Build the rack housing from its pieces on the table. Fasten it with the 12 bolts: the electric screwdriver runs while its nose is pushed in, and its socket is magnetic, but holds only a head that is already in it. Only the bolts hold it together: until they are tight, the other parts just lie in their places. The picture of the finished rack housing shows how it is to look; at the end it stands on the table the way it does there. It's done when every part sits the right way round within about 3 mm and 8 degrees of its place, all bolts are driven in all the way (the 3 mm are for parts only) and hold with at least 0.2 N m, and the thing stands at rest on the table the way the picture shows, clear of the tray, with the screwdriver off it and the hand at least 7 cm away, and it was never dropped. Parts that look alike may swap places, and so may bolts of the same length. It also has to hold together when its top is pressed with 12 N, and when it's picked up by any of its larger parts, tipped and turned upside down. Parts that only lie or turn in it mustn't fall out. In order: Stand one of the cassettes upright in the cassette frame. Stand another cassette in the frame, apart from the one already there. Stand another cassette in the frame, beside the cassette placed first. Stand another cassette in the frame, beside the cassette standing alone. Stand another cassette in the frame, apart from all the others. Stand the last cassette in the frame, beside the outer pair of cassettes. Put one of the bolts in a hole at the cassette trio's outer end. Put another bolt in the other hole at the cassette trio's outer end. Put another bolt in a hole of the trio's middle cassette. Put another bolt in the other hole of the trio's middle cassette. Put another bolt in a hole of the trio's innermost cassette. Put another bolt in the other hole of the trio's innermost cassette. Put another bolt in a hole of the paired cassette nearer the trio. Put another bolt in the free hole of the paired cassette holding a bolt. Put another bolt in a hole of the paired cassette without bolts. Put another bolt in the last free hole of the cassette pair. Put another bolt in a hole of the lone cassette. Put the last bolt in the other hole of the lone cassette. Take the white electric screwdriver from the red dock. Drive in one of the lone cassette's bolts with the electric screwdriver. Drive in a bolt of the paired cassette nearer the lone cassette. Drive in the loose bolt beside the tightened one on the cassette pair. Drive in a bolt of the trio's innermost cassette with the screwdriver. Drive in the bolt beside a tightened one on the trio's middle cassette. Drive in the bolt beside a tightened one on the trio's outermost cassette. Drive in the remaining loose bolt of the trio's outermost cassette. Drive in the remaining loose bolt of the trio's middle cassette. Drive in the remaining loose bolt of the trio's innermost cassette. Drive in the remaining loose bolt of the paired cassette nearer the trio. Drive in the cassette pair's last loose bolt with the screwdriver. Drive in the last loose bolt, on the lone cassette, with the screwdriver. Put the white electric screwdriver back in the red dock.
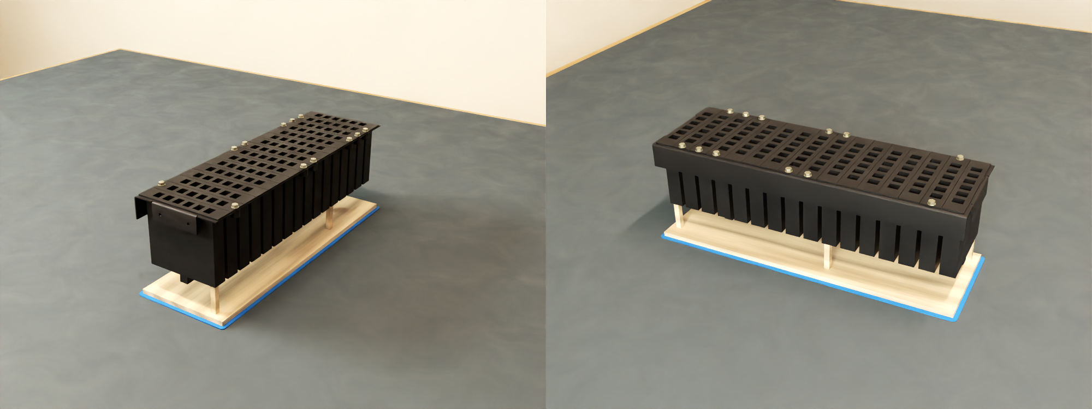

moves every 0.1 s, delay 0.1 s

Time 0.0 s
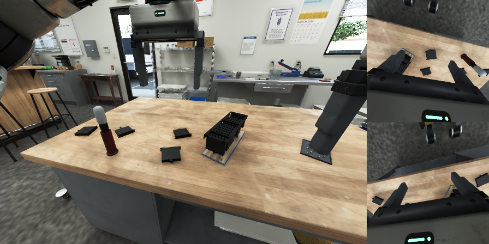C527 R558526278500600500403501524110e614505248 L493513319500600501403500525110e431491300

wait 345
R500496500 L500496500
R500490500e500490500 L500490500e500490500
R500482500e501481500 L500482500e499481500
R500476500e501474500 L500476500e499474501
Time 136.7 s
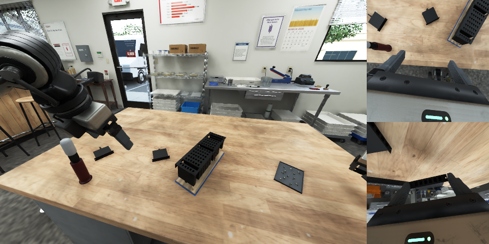C527 R673595328550583525455500589093e623538245 L451550321510591540593506463108e381522274

R457468504493528514500
R452471505495528515500
R449474506496527515500
R446477507497526514500
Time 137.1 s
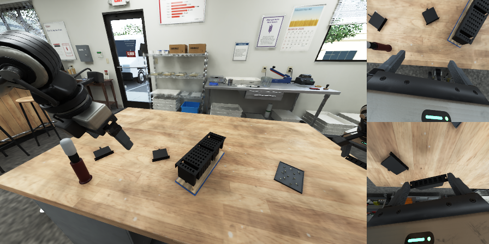C527 R655581329536593498495504600093e616531259 L451550321510591540593506463108e381522274

R444480509499526514500
R443483509500525514500
R443485509502524514500
R443487509503524513500
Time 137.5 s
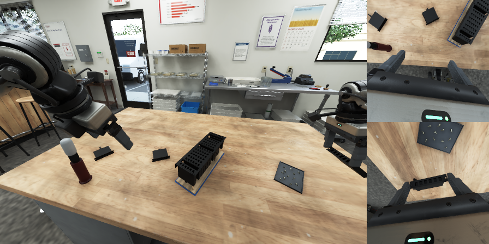C527 R632573333513598488530508595093e607527269 L451550321510591540593506463108e381522274

R444488509504524513500e497494501
R444490510504524513500
R445491511506524512500
R445492513507523512500
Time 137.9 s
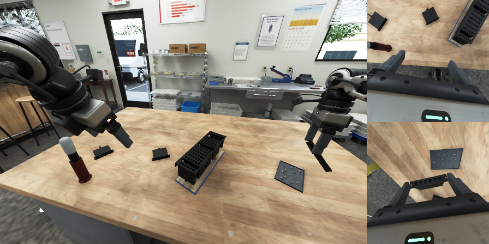C527 R608567337492599492560511580093e605524270 L451549321510591540593506463108e381521275

R445494514508523511500
R444496515508524511500
R445497514510524510500
R446498514511525509500
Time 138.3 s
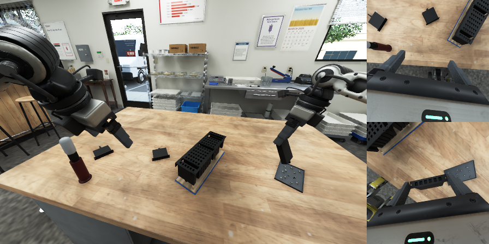C527 R585564343477597509582514556093e608525267 L451549321510591540593506463108e381521275

R446497514512525509500
R447497515513526508500
R448499516514527507500
R449500517514527505500
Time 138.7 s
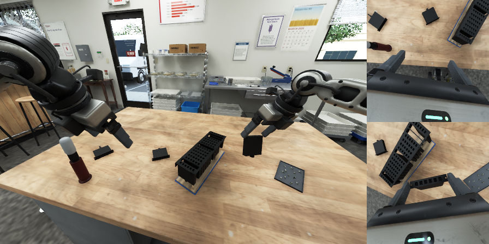C527 R563563348475590535595517525093e610525266 L451549321510591540593506463108e381521275

R451501515515528504500
R453501513516529503500
R457502512517530501500
R462502512517531500500
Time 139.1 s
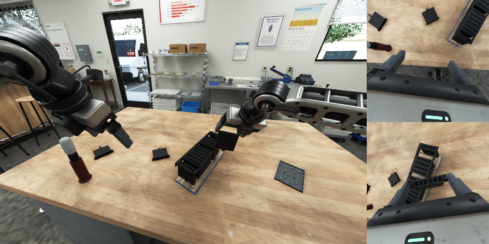C527 R543564354492579561597520488093e603522272 L451549321510591540593506463108e381521275

R468502511517530498500
R476503508516527497500
R483504505513523497500e455501520
R489505503510518498500
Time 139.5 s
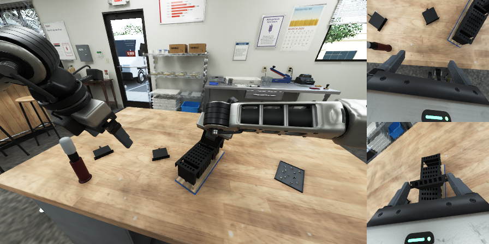C527 R531565358523562575586523454093e583521284 L451549321510591540593506464108e381521275

R493505502507512498500
R496506501504507499500
R499504500
R500502500
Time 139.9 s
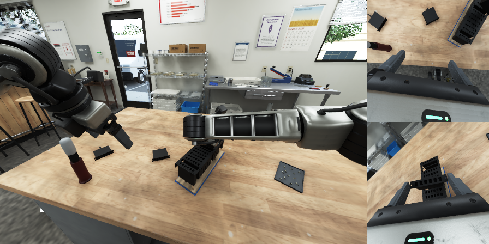C527 R528568359537555575578526443093e571523288 L451550321510591540593506463108e381521274

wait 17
R500500500
hold
R501500502
R501500502501500500500
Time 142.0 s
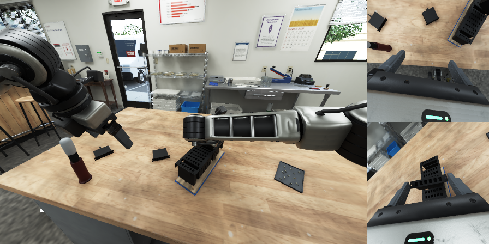C527 R528569359536555575578526443093e571524288 L451550321510591540593506463108e381521275

R501501502
R500502502
R500504502
R499505501
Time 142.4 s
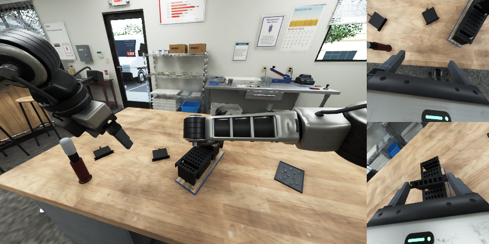C527 R529569360536554576578526444093e571524288 L451550321510591540593506463108e381521275

R500504501
R500503501
R500503501
R499503501
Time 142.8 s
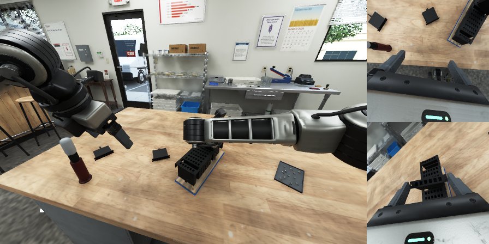C527 R528571360536554576578526444093e571525289 L451550321510591540593506463108e381521275

R499502501
R500502500
hold
R500501499
